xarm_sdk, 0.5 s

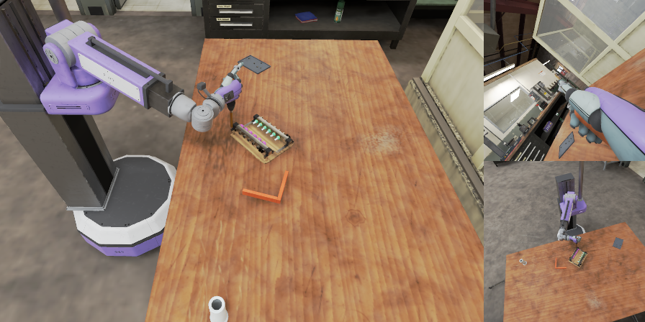R 585 -42 1017, -18 98 3, 98 18 7, 0, tips 66 95 80, 22 32 69, 5 31 69, -11 30 70, -28 37 72. Base. Camera 653 -1021 1655, -1 66 -75, 100 2 0
arm.set_servo_cartesian([584.7, -42.2, 1017.1, 63.9, -85.7, -143.4])
arm.set_gripper_position(0)
arm.move_thumb(65.6, 94.7, 79.6)
arm.move_index(21.5, 32.1, 68.7)
arm.move_middle(4.8, 31.0, 69.2)
arm.move_ring(-10.7, 30.5, 69.6)
arm.move_little(-27.6, 37.2, 72.4)
base.move(0.0, 0.0, 0.0)

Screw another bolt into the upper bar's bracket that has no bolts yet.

arm.set_servo_cartesian([584.8, -41.8, 1013.2, 69.5, -85.9, -148.9])
arm.move_thumb(64.7, 96.1, 80.1)
arm.move_index(21.5, 32.6, 62.7)
arm.move_middle(5.0, 32.9, 63.1)
arm.move_ring(-10.8, 31.6, 64.5)
arm.move_little(-27.7, 36.7, 70.1)
base.move(0.0, 0.2, 0.0)
